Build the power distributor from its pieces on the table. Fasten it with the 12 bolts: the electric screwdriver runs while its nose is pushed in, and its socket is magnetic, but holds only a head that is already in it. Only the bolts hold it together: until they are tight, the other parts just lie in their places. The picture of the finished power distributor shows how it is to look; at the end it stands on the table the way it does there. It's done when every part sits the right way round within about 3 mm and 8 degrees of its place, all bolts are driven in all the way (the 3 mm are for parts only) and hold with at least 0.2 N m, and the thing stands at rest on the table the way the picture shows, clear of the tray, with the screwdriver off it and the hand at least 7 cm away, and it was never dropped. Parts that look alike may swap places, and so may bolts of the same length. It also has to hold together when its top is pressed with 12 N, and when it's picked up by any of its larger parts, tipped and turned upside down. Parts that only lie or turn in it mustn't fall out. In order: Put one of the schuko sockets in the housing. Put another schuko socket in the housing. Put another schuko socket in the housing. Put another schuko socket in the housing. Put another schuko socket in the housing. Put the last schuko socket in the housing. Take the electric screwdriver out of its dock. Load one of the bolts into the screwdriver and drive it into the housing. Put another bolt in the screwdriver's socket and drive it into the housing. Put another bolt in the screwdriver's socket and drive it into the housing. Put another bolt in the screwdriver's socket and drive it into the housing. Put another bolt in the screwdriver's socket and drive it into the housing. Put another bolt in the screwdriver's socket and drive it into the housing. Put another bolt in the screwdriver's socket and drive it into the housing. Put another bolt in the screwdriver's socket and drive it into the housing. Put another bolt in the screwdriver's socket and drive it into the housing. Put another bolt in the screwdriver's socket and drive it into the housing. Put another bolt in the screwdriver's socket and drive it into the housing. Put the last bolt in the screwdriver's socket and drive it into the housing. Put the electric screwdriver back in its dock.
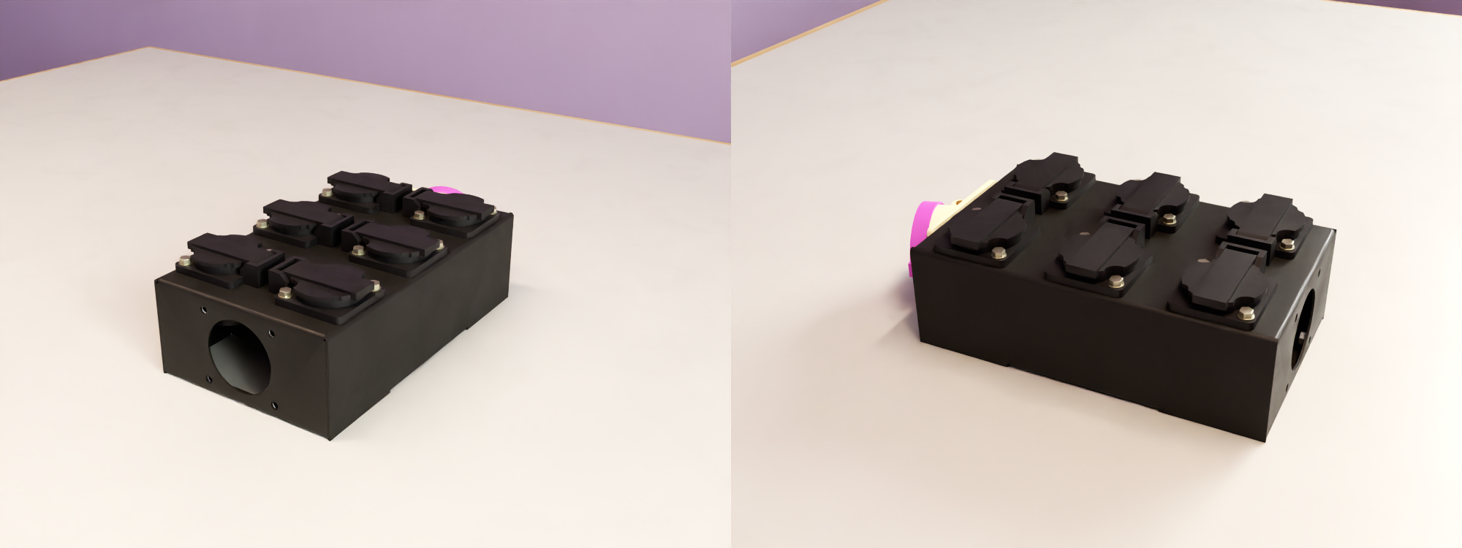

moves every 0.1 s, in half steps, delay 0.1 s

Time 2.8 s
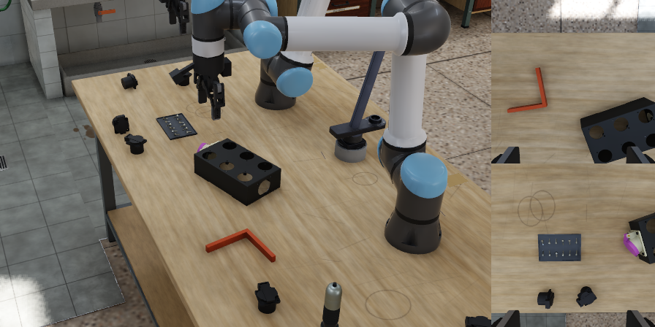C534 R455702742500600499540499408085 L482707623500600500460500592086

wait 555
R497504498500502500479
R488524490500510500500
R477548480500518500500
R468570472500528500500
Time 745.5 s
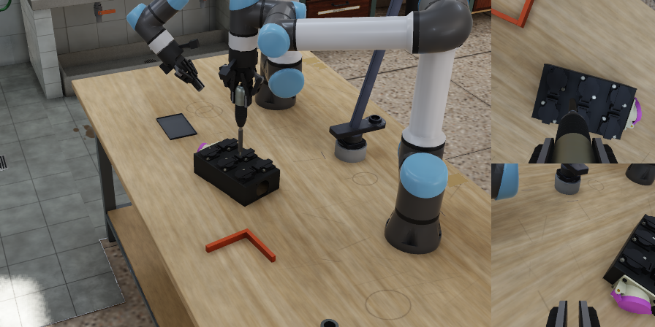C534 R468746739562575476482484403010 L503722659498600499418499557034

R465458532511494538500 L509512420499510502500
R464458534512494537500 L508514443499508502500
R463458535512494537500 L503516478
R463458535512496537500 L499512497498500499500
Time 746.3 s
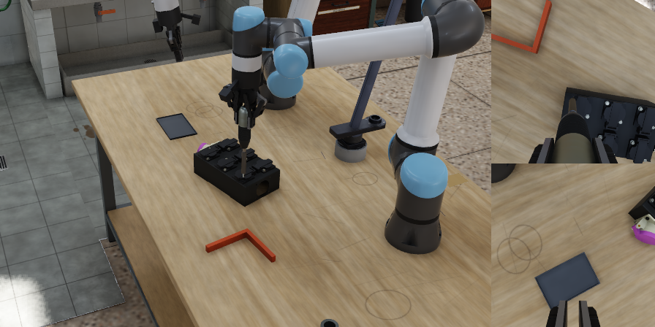C534 R452728754514599494495495400010 L505727645498600499422500562034

R478474519509500523500
R488486511506500513500
R495494504
hold
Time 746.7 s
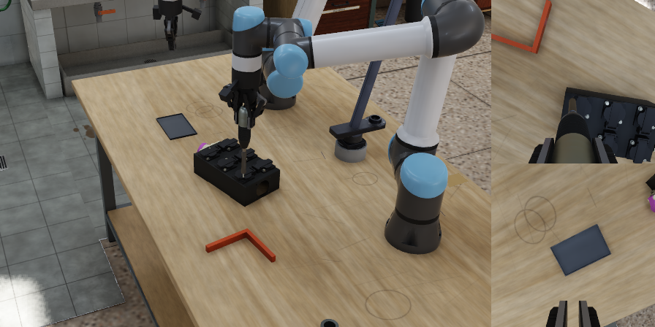C534 R448723758499600499495499400010 L505727645498600499422500562034

hold
hold
hold
hold
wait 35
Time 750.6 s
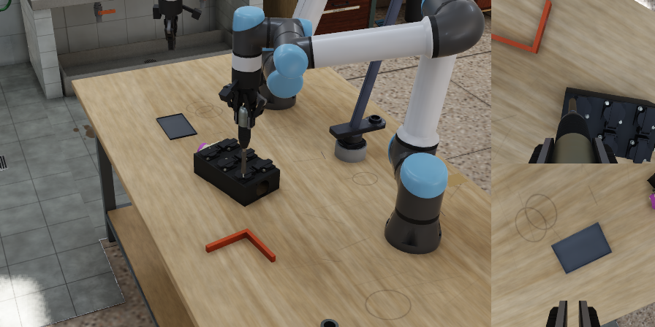C534 R448723758499600499495499400010 L505727645498600499422500562034

hold
hold
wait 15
L499502502
L499508504
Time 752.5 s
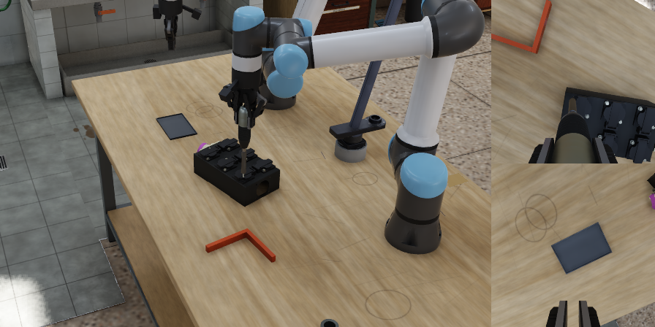C534 R448723758499600499495499400010 L505727645498600499422500562034

L499510504
L499510502
L500510500
L500508500
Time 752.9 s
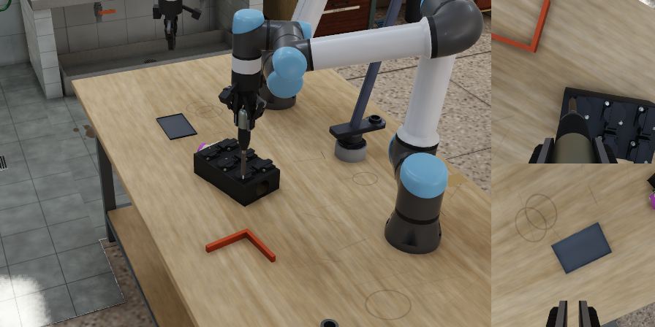C534 R448723758499600499495499400010 L505730645499600499422500562034

L500508500
L500508500
L500506500
L500502500
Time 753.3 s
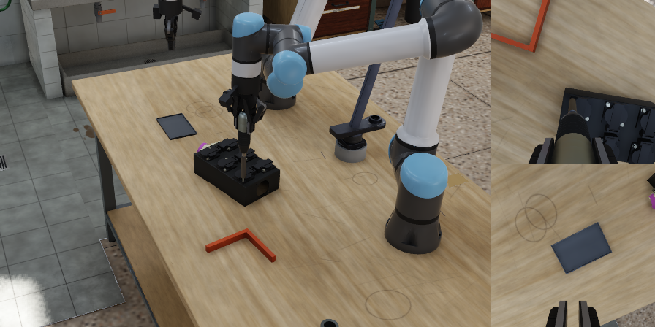C534 R448723758499600499495499400010 L505732645498600499422500562034

L500500500
hold
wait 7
L500504500
L500510500
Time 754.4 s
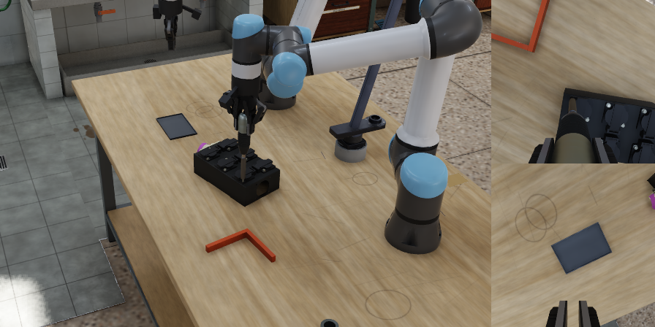C534 R448723758499600499495499400010 L505732645498600499422500562034

L500512500
L500510500
L500512500
hold
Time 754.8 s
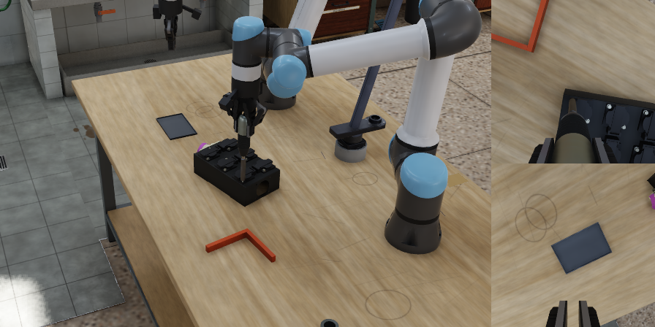C534 R448723758499600499495499400010 L505734645498600498422500562034

hold
L500510500
hold
L502510501
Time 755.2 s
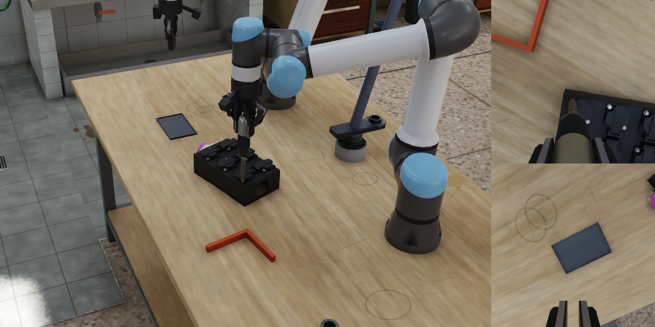C534 R448723758499600499495499400010 L505734645499600498422500562034

hold
hold
L501510498
hold
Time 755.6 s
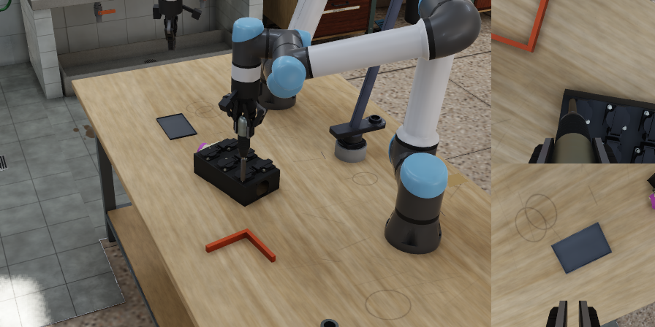C534 R448723758499600499495499400010 L505735645498600498422500562034

L500510500
L502512501
hold
hold
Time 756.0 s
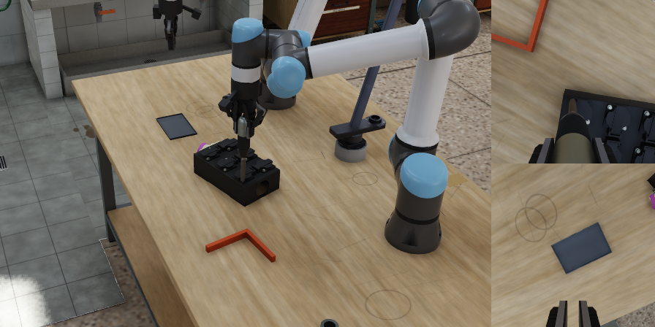C534 R448723758499600499495499400010 L505735645498600498422500562034

hold
hold
hold
hold
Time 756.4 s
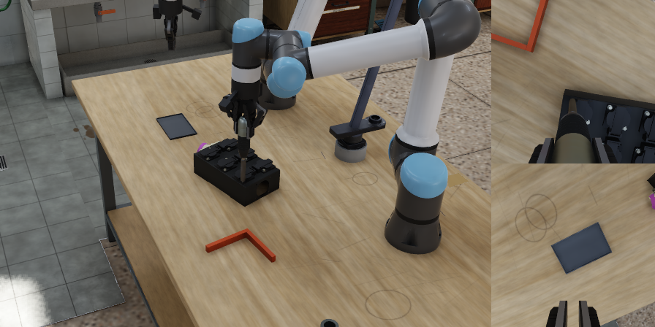C534 R448723758499600499495499400010 L505735645498600498422500562034

L500510500
L500512500
hold
hold
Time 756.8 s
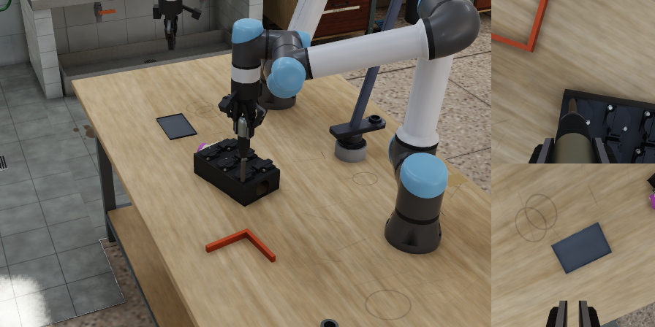C534 R448723758499600499495499400010 L505735645499600498422500562034

hold
hold
hold
hold
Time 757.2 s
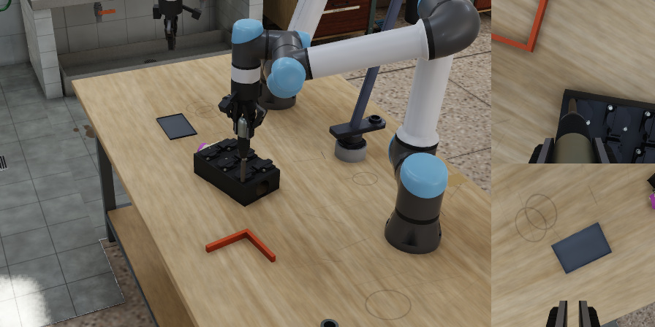C534 R448723758499600499495499400010 L505735645499600498422500562034

L502510501
L502512501
hold
hold
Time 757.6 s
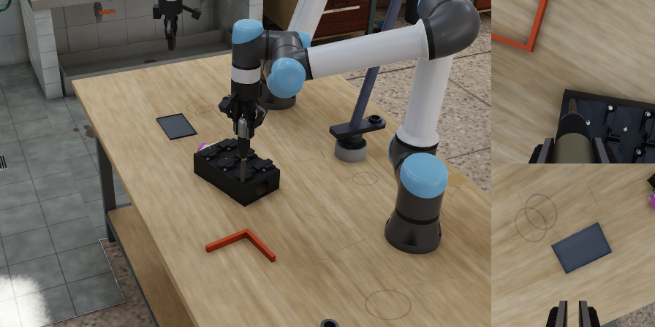C534 R448723758499600499495499400010 L505736645498600498422500562034

hold
hold
hold
hold
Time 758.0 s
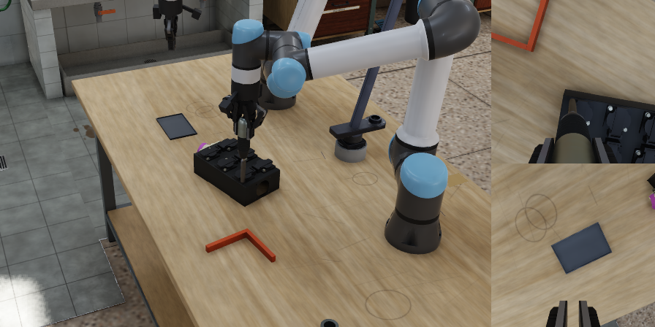C534 R448723758499600499495499400010 L505736645498600498421500562034

hold
hold
hold
hold
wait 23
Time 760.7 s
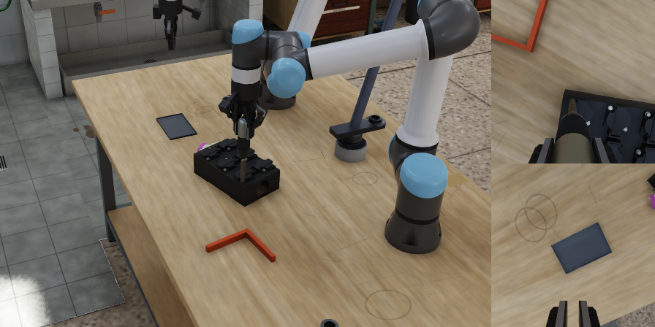C534 R448723758499600499495499400010 L505736645498600498422500562034

hold
hold
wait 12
L501506498
L501500498
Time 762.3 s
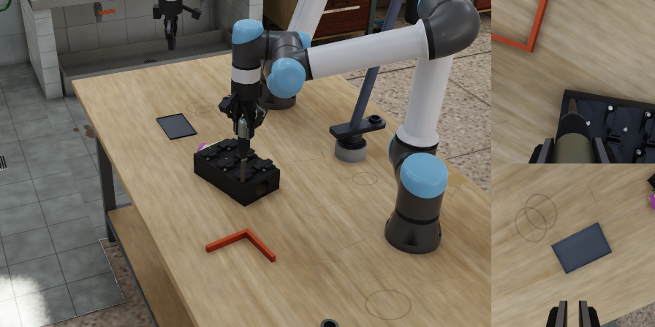C534 R448723758499600499495499400010 L505736645498600498422500562034

L502486501
L502468501
L508456481
L516456450
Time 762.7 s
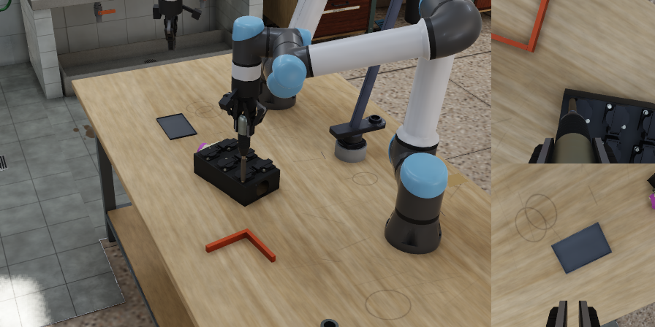C534 R448723758499600499495499400010 L505731645498600499422500562034

L523468424
L529480409
L529490404
L530492403
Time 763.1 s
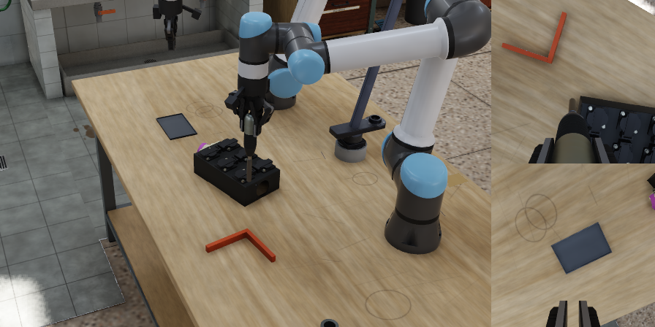C534 R448723758499600499495499400010 L510725628498600499422499562034

L530490403
L531490401
L531490401
L531492401
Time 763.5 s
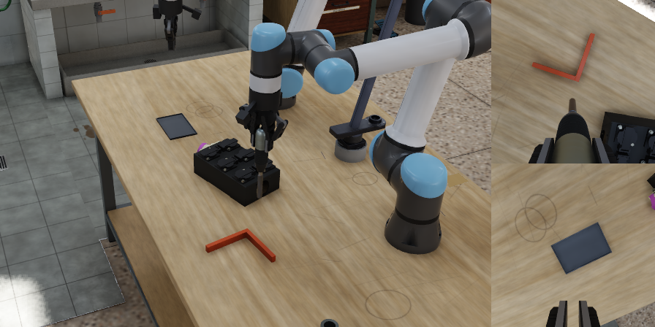C534 R448723758499600499495499400010 L517724606498600500422499562034

L531492401
L530490403
L531490401
L531490401
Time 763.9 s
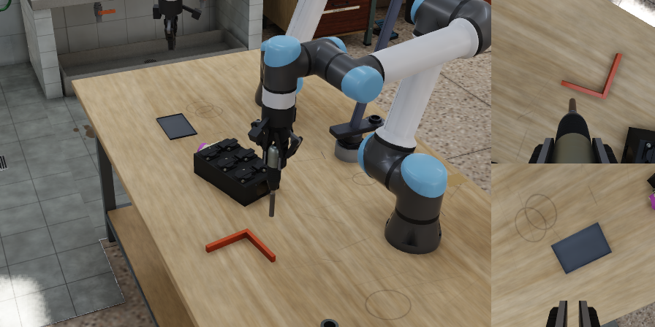C534 R448723758499600499495499400010 L524722585498600499422499562034

L531492401
L531490398
L530490403
L531492401
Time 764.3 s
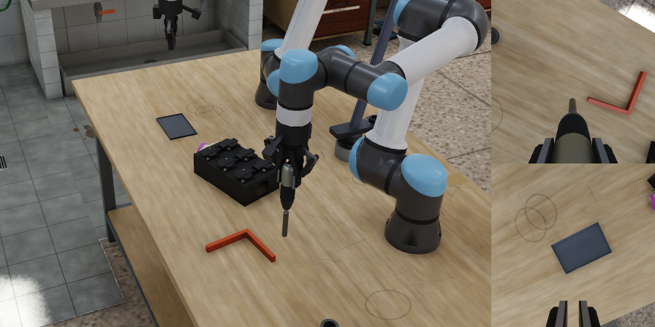C534 R448723758499600499495499400010 L531720563498600499422499562034

L530492403
L530492403
L530492400
L530490400
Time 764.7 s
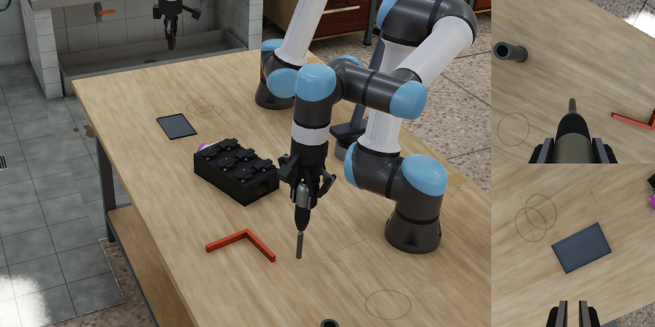C534 R448723758499600499495499400010 L538719542498600499422499562034

L531492401
L531492405
L529492404
L529494404
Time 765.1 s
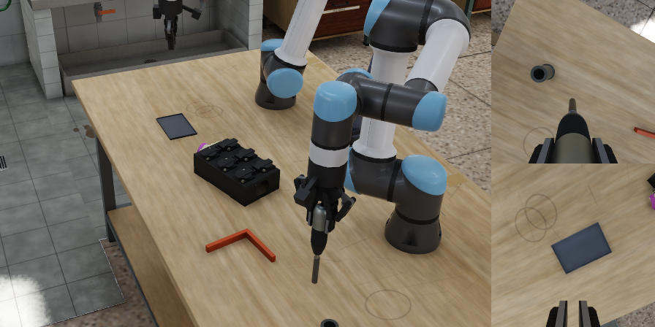C534 R448723758499600499495499400010 L544717520498600499422499562034

L525506418
L519520438
L511528464
L504524486
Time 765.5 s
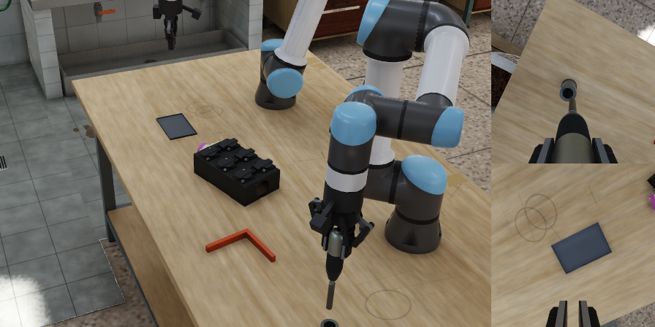C534 R448723758499600499495499400010 L549720504498600499422499562034

L501516498
L499506502
hold
hold
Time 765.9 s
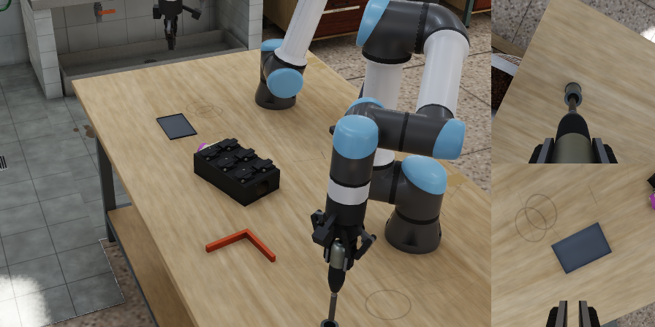C534 R448723758499600499495499400010 L550723504498600499422500562034

hold
L500498500
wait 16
L500500500
L500508500
L500520500
L500536500
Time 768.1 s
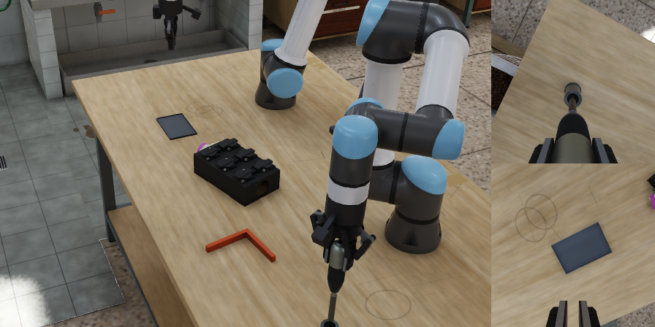C534 R448723758499600499495499400010 L550725504498600499422500562034

L500548500
L500558500
L500560500
L500562500
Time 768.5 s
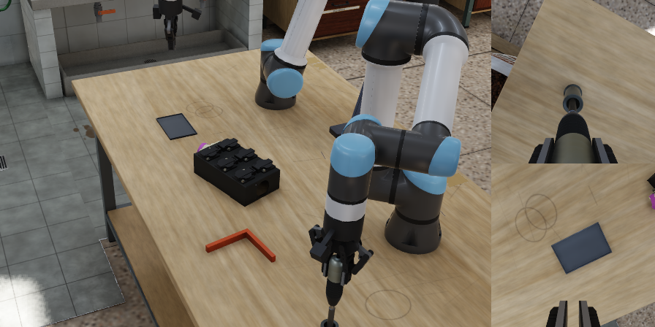C534 R448723758499600499495499400010 L549736504498600499422499562034

L502558501
L501546503
L499530502
L500512500
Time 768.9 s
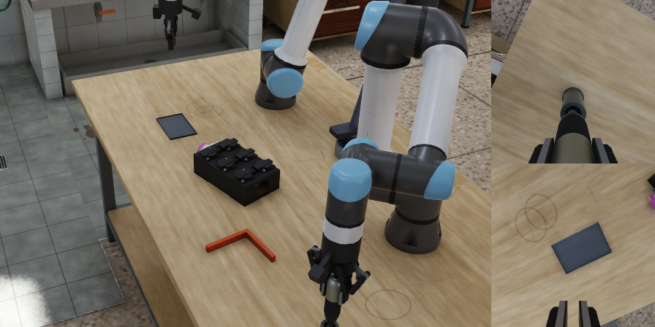C534 R448723758499600499495499400010 L550748504498600499422499562034

hold
hold
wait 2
L500500500
L500504500
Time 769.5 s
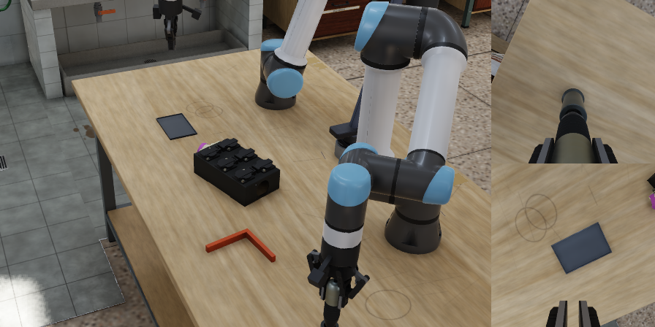C534 R448723758499600499495499400010 L550749504498600499422500562034

L500508500
L500510500
L500510500
L500508500
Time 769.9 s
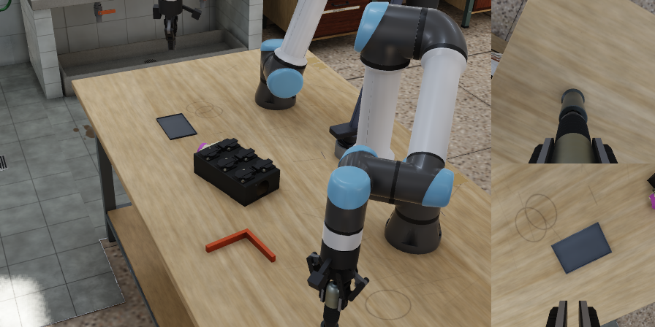C534 R448723758499600499495499400010 L550752504498600499422499562034

L500506500
L500498500500500500500
hold
hold
hold
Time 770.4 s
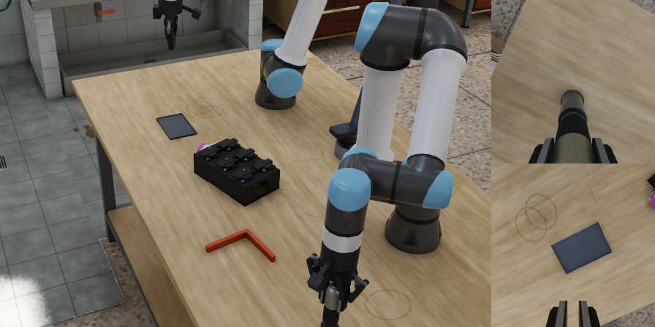C534 R448723758499600499495499400010 L549752504498600499422499562034

hold
hold
L500500500500500500527
hold
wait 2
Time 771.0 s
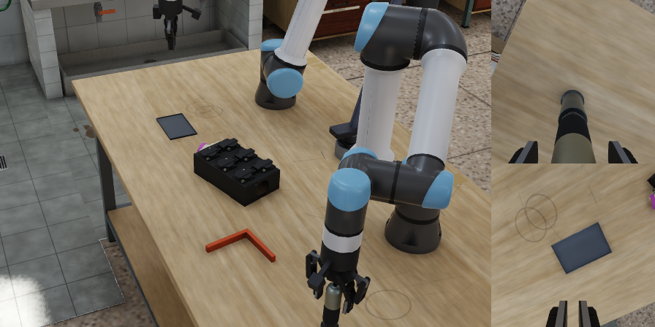C534 R448723758499600499495499400010 L549752504498600499422499562061

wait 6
L500496500
L502480501
L502462501
L498446499
